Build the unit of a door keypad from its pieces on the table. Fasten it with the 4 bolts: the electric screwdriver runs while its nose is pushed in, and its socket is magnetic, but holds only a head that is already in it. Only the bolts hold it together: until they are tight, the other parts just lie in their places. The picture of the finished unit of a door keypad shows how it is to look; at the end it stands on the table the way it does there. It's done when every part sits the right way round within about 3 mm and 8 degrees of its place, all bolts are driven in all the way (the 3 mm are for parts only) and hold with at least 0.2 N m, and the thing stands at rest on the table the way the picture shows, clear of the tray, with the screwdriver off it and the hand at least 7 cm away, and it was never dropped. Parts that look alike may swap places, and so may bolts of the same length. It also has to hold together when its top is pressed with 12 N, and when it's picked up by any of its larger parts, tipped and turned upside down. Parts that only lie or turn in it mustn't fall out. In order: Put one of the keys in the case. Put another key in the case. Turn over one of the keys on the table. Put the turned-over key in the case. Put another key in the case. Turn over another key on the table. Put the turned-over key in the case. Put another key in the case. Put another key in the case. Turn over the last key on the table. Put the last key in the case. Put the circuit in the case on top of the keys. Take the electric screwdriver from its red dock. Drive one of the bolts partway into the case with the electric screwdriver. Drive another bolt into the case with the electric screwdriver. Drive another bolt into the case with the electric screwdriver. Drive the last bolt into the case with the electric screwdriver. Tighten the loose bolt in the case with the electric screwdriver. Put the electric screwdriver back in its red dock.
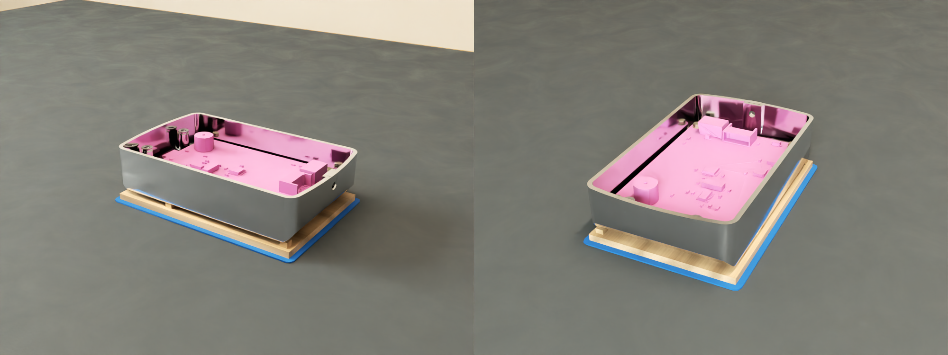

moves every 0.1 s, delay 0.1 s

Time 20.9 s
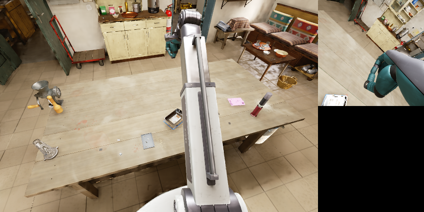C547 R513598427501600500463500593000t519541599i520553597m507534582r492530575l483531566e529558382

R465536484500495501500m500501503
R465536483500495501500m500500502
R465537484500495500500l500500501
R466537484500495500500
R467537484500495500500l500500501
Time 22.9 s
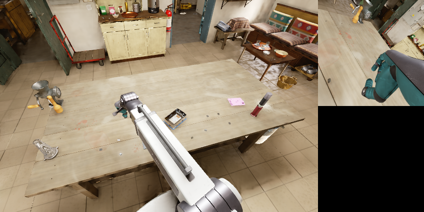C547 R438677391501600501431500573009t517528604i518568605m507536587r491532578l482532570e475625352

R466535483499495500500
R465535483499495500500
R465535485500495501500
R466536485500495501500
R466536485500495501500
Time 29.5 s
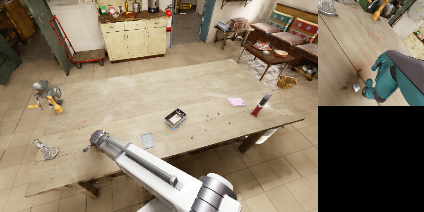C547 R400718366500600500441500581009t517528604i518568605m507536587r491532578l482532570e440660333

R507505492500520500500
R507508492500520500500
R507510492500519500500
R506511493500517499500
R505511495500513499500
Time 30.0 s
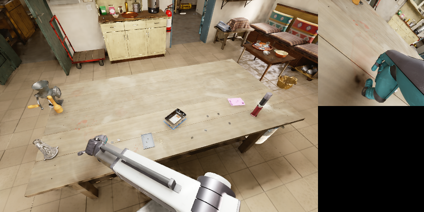C547 R404722361500600501475499597009t517528604i518568605m507536587r491532578l482532570e436663323

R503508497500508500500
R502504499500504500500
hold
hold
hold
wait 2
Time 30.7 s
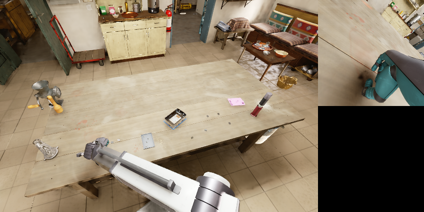C547 R405724360500600501483499599009t517528604i518568605m507536587r491532578l482532570e435665321

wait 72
R502498503
R503494505500501500500
R509492510500503500500
R517491517499506500500
R526494525499508500500
R532498531500510500500
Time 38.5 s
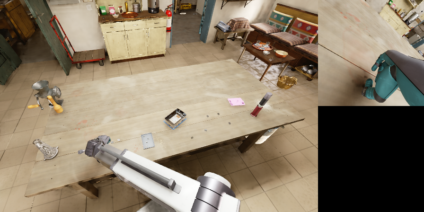C547 R410721365500600500489500599009t517528604i518568605m507536587r491532578l482532570e439662327

R534500533500511500500
R532501532500511500500
R527501527500509500500
R519501519500507499500
R511500511
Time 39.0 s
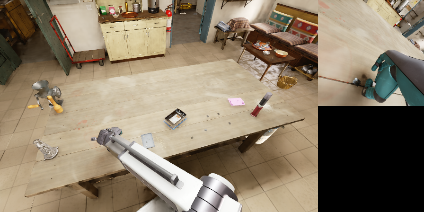C547 R424721379500600500505500600009t517528604i518568605m507536587r491532578l482532570e446662337

hold
R501500502
hold
hold
hold
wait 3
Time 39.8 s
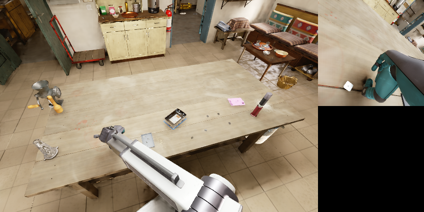C547 R427721382501600500508500600009t517528604i518568605m507536587r491532578l482532570e447662339

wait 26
R500499499500501500500
R497496494500502500500
R492496487500504500500
R487501481500506500500
R487507479500506500500
R489510484500505500500
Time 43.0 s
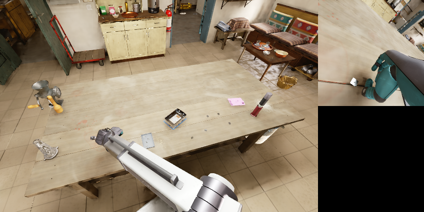C547 R424721377501600500514500599009t517528604i518568605m507536587r491532578l482532570e443662335

R493510491
R497506497
hold
hold
hold
hold
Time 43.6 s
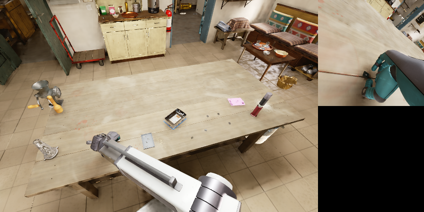C547 R420724372501600500518500598009t517528604i518568605m507536587r491532578l482532570e439665331

R501499500500501500500
hold
R500500501
hold
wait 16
R500501501500499501500
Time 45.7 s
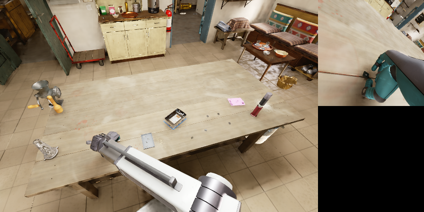C547 R420724372501600500519499598009t517528604i518568605m507536587r491532578l482532570e439665330

R498503501500494501500
R496506502499491500500
R496508502
R497508502500498500500
R499506501
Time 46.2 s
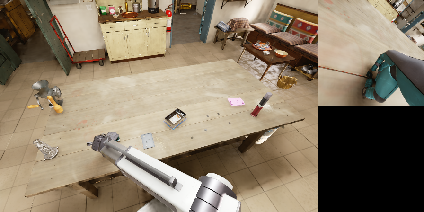C547 R418727372501600500511500599009t517528604i518568605m507536587r491532578l482532570e439667331

R500504501
R501503501
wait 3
Ri499501502
hold
hold
R501503500
hold
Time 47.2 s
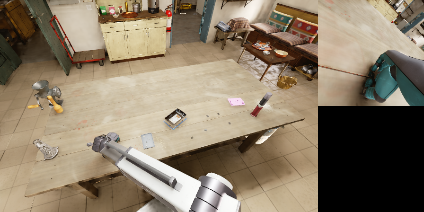C547 R418728372500600501510499599009t517528604i518567604m507536587r491532578l482532570e439668331

Rt500501500i499500501
Rt500505500i500496500
R501502500
hold
Rt500502500i500496500
Ri500496500
Rt500502500
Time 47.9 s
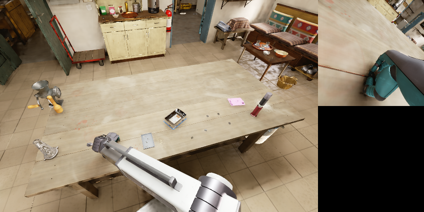C547 R418728372500600501510499599001t517533604i518563604m507536587r491532578l482532570e439668331

R500502501t500503500i500496500
Rt500503500i500501501
R501503501t501500499i500499500m500500499
Rt501501498i500498499m500499496r500499496l501499497
R501502501t501501499m500498496l502499496
Rt500503500i500497500m500498496r500499496
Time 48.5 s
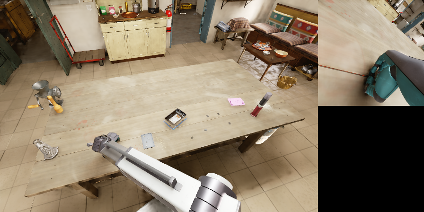C547 R418728372500600500510500599000t518535603i519560603m507535585r492531576l482532568e439668331

R500502500t500502500m500498496r500499496l501499496
Rm500498496r500499496l501499496
R501503501m500499496r500499496
Rm500499496r500499496l501500498
Rm500500497r500499496
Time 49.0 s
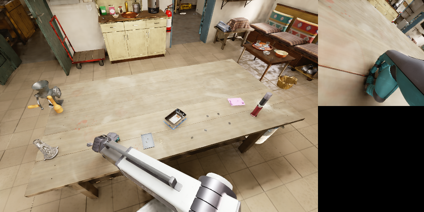C547 R418728372500600501510499599000t518535603i519560603m507533578r492529571l483530562e439668331

Rm500500497
Rr500500497l500501500
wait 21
R501502501
hold
R500501501
R500500501
R501500501
R501500501
R501499501
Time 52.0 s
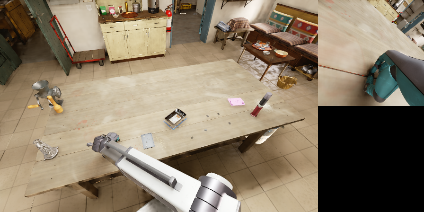C547 R418728372500600500510500599000t518535604i519560604m507533575r492529568l483531561e439668331

Rt499501499
R500499501t500503499i501496499
R501497501
R505492503
R512488507500502500500t500504498i500497498
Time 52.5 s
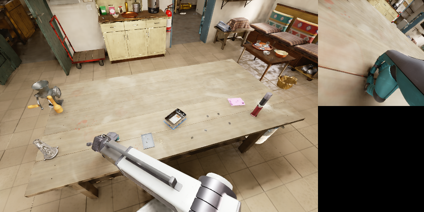C547 R419726372500600500510500599000t517536604i519558604m507533575r492529568l483531561e440666331

R523485512500504500500
R533485518500506500500
R541487522500508500500i501496498
R546490525500509500500
R548492525500509500500
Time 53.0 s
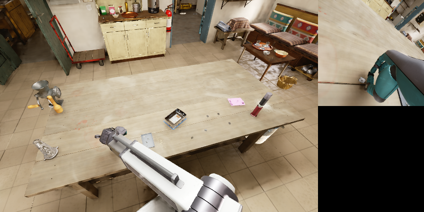C547 R436719382500600500522500598000t517537604i519558604m507533575r492529568l483531561e453660338

R548492525500509499500
R547493525500509499500
R547494526500509499500
R547494525500509500500
R547494524501509500500
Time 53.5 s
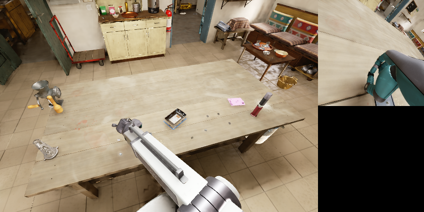C547 R461716394500600499537501593000t517537604i519558604m507533575r492529568l483531561e470657349

R549495523501509499500
R549496523500509499500
R549496524500509499500
R549496525501509499500
R548497525501509499500
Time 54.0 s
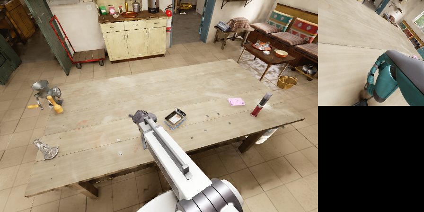C547 R486713407500600500552500586000t517537604i519558604m507533575r492529568l483531561e487655360

R547498525500509499500
R547499525500509499500
R548499525500509499500
R549499525501509499500
R548500525501509499500
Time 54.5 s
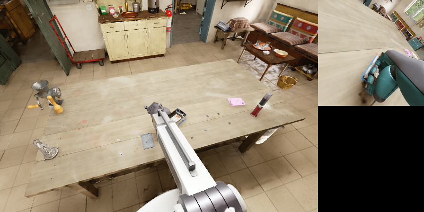C547 R512712419500600500565500576000t517537604i519558604m507533575r492529568l483531561e504654372

R544502524500509500500
R538503521500508500500
R529503515500505499500
R519502509500503499500
R509501504
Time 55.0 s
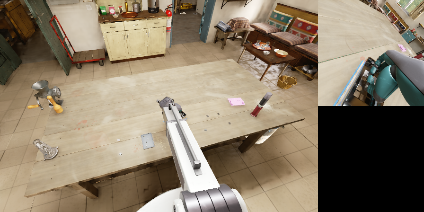C547 R529713428500600499573500569000t517537604i519558604m507533575r492529568l483531561e515655382

hold
hold
hold
hold
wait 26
R501505500500501500500
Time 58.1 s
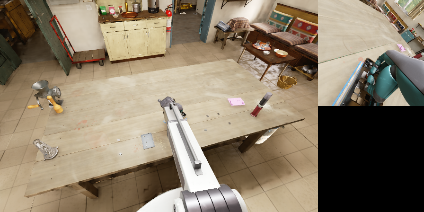C547 R530713428500600499573500568000t517537604i519558604m507533575r492529568l483531561e516656383

R501511499
R501518499500502500500
R502521499
R502518499500501500500
R501511500
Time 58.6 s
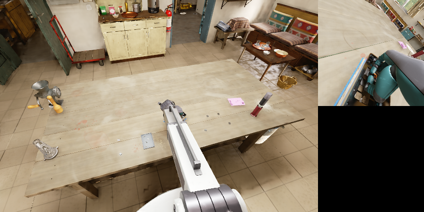C547 R531721427501600499575500566000t517537604i519558604m507533575r492529568l483531561e516661383

R500505500
hold
hold
R500500501
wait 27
R500501501
R500502501
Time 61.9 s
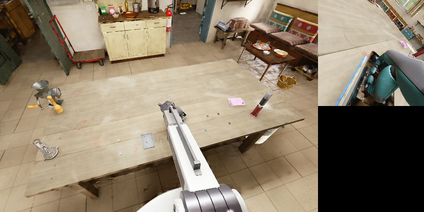C547 R531723427500600499575500566000t517537604i519558604m507533575r492529568l483531561e516664383

R500504501
R500505501
R500505502
R500503501
hold
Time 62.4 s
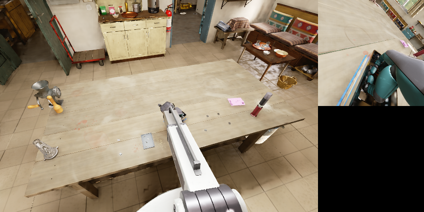C547 R530725428500600499575500566000t517537604i519558604m507533575r492529568l483531561e516666383

hold
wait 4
Ri500497498m500501501r499500500l501500501
Rt501500500i500501500m500501504r500500503l501500504
Rt500497500i499504500m500500507l500501505
Rt500496501i499505501m499503509r500500506l499501508
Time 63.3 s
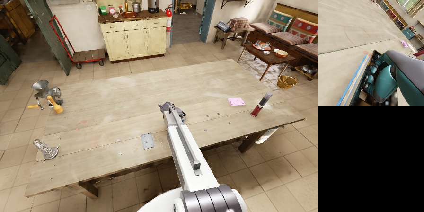C547 R530725428500600499575500566000t517537604i519559604m507533578r492529570l483531563e516666383

Rt500496501i499504501m499503507
Rt500498500r499501503l500500504
Rm500501502r499501502l501501502
R500500501l501501502
R500499501r500501501
R501497501r500501501
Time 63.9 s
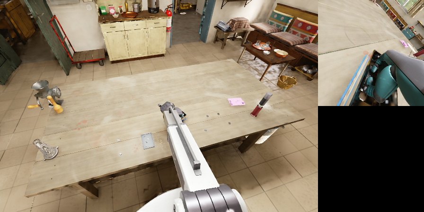C547 R530725428500600500575500566002t517532604i518563605m506536586r491530577l482532570e516665383

R502490501t500499500i500501500
R504482501i500500499
R510476500t500496500i500503500
R519472499t500498500i500501500
R522476499t500497500i499503501
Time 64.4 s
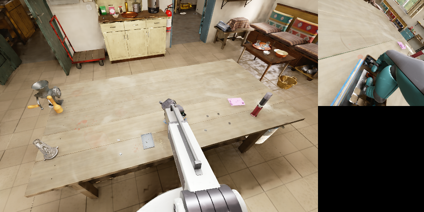C547 R533716428500600499575500566006t517530604i518565605m506536586r491531578l482532571e518660383

R519484499t500498500
R512492500
Ri500501500
hold
hold
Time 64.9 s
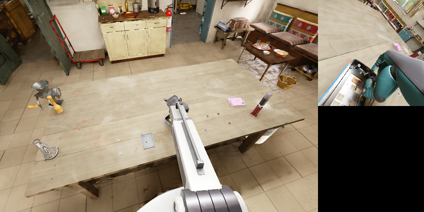C547 R540710427500600499575500566009t518528604i518567605m506536586r491531578l482532571e524653382

R500500500
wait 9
R494500499500499500500
R487500496500497500500
R475499491500494500500
R465498488500491500500
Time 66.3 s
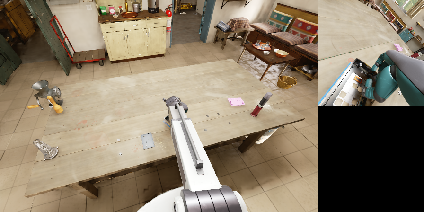C547 R536710426501600500573500568009t518528604i518567605m506536586r491531578l482532571e520653379

R457498485500489500500
R455499483500488500500
R454500482500488501500
R453501482500488501500
R452502483499488501500
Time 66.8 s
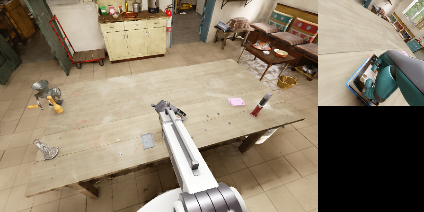C547 R516709418501600500559499580009t518528604i518567605m506536586r491531578l482532571e508652370

R451503483499488500500
R452504483499488501500
R454504482500488501500
R454504481500488501500
R452506481499488501500
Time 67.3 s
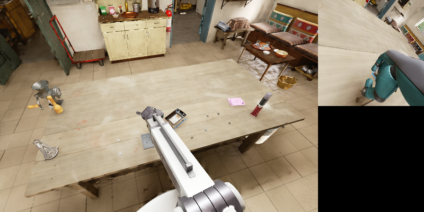C547 R488711408501600501539499592009t518528604i518567605m506536586r491531578l482532571e490653357

R451507482499488501500
R451508482500488501500
R452508483500488501500
R454509483499488501500
R454510484499488501500
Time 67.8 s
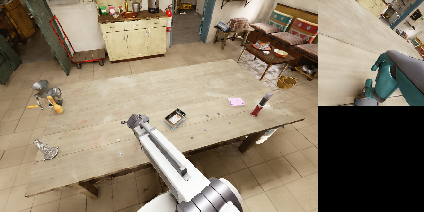C547 R465714398501600501520499598009t518528604i518567605m506536586r491531578l482532571e477656350

R454510484499488501500
R456510485500489501500
R459510485500490501500
R469509488499492501500
R482506493499494500500
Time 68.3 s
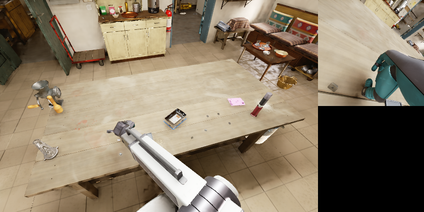C547 R441719390501600501500499600009t518528604i518567605m506536586r491531578l482532571e462660344

R492503498
hold
hold
hold
hold
hold
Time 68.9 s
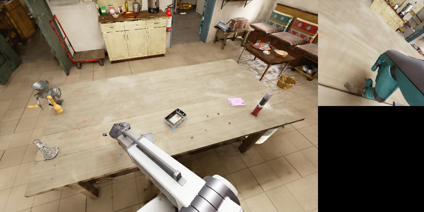C547 R436721388501600500495500600009t518528604i518567605m506536586r491531578l482532571e458661343

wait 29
R500501501500499501500t500499500i500501500
R500501500500496501500
R500500500500492500500t500499500i500502500
R500500500500488500500
R499501500500484500500
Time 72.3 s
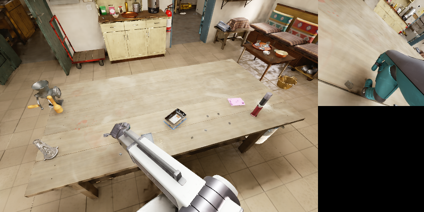C547 R436721387501600500484500599011t518527604i518569605m506536586r491531578l482532571e461662343

R499501500500481500500
R499500499500480500500
R499500499500480501500
R499501499499481501500
R500501499499481500500
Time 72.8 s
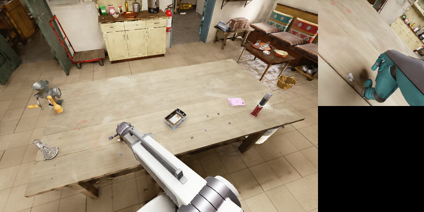C547 R435722386501600500451500587011t518527604i518570605m506536586r491531578l482532571e467662346

R500500500500480500500
R499500499500480501500
R499500499500480501500
R499501499499480500500
R499500499499480500500
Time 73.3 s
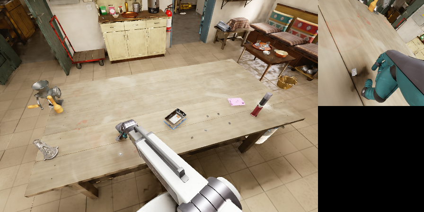C547 R434722385501600501426500567011t518527604i518570605m506536586r491531578l482532571e471662350

R498500499499480500500
R498500499500480500500
R499501499500480500500
R499501499500481501500
R499500499499481501500
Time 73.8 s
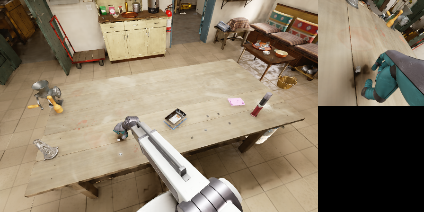C547 R433722384501600501407501536011t518527604i518570605m506536586r491531578l482532571e474662357

R499500499499480500500
R499500499499480500500
R499501499500480500500
R499501498500481500500
R499501498499481500500
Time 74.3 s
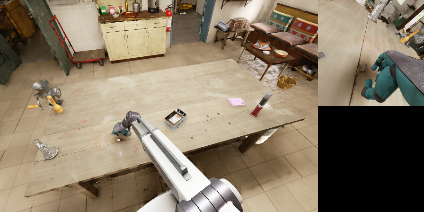C547 R432722383501600501400501497011t518527604i518570605m506536586r491531578l482532571e473663367

R499500499499481500500
R499500500499480500500
R498500499500480500500
R498501499500481500500
R499501499499481500500
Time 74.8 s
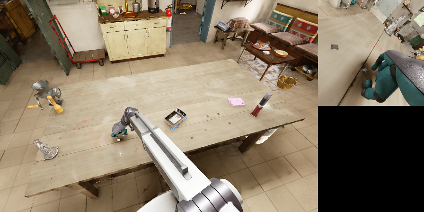C547 R431722382501600501407501463011t518527604i518570605m506536586r491531578l482532571e468664375

R499501499499480500500
R499500498500480500500
R499500498500481500500
R498500498499481499500
R498501499499480499500
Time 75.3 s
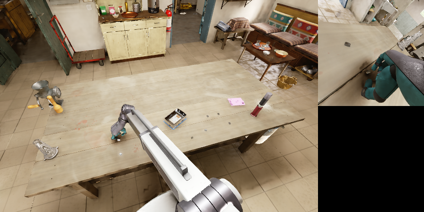C547 R430723381500600501424501435011t518527604i518570605m506536586r491531578l482532571e463664380

R499501499500480500500
R499500498500481500500
R499499498499481500500
R499499498499480500500
R499500498500480500500
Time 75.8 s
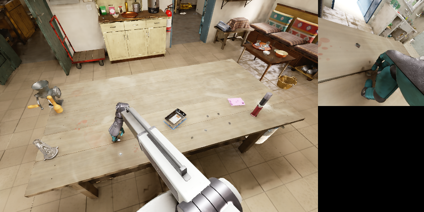C547 R429723380500600501452501413011t518527604i518570605m506536586r491531578l482532571e455665385

R498500498500481500500
R499500498500481500500
R499500499500485499500
hold
hold
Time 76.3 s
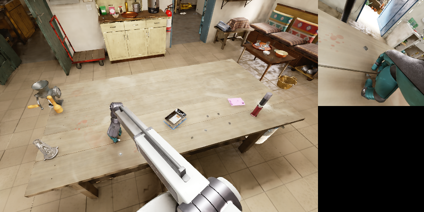C547 R428723378501600501481501402011t518527604i518570605m506536586r491531578l482532571e445665386

hold
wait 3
R501501500500497500500
R500502500500491500500
R500504500500488500500
R500506500499491500500
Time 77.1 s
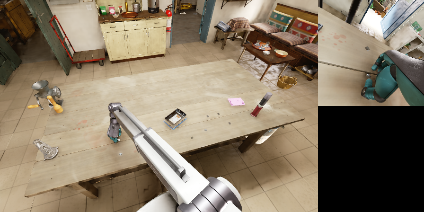C547 R428724378501600501491501400011t518527604i518570605m506536586r491531578l482532571e442666387

R501507502500495500500
R500505504
R500503505
R501501506
R502500507
